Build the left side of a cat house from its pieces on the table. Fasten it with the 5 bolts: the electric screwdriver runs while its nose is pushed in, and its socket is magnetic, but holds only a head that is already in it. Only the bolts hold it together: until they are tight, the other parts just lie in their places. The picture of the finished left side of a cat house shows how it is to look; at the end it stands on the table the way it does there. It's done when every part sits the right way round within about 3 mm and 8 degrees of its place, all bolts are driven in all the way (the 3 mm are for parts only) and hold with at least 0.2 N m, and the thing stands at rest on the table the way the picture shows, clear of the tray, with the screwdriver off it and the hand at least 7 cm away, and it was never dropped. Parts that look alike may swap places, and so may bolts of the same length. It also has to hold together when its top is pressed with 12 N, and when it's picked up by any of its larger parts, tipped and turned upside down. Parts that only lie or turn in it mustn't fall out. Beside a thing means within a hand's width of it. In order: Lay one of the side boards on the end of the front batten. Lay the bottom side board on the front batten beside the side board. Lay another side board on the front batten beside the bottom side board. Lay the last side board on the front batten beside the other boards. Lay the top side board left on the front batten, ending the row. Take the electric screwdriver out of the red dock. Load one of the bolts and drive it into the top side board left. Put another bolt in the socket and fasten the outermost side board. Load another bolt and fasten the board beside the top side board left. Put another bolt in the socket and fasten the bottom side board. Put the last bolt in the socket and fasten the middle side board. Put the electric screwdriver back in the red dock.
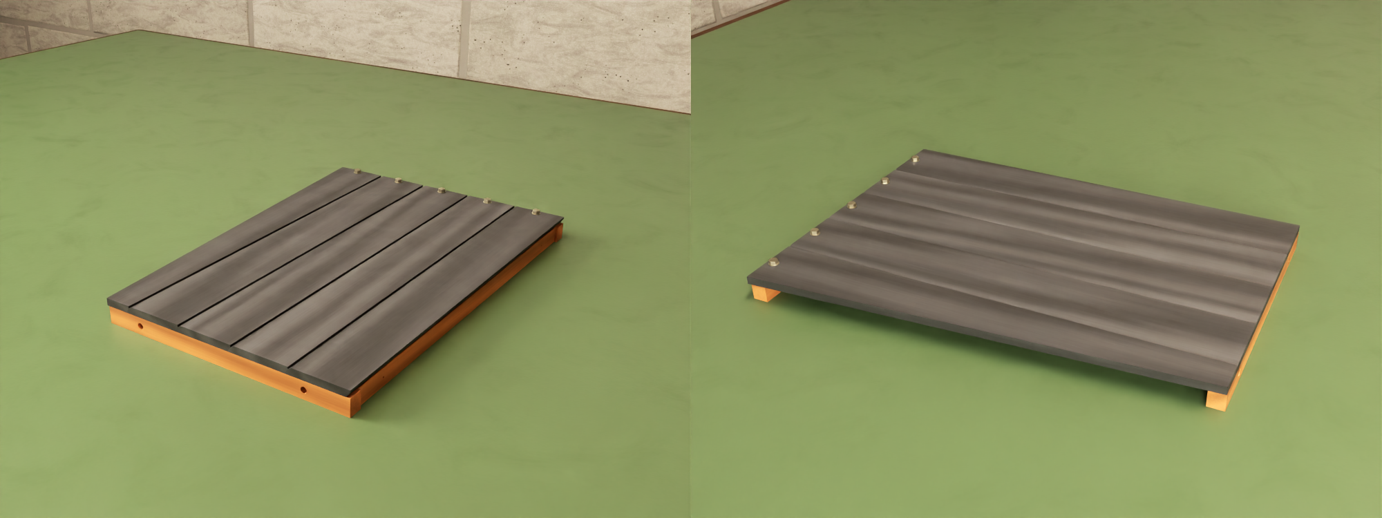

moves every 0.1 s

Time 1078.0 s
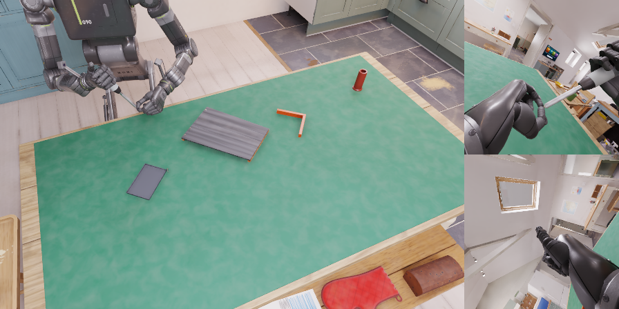C550 R395678503579446528522482404000t564595580i522540571m505538571r488535568l472543572e302741564 L405731498412530462466517593000t517459605i519447607m506455562r490457556l478458551e444738616

L497499498
L496499499
L497499501499500500500
L497499501
L498500501
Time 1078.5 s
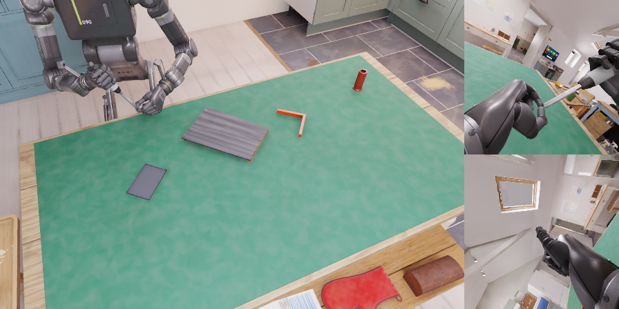C550 R395678503579446528522482404000t564595580i522540571m505538571r489535568l472543572e302741564 L404731498412530462466517592000t517459605i519447607m506455562r490457556l478458551e444738616

L499499501
L499498502
L500497502
L501497502
L502496500
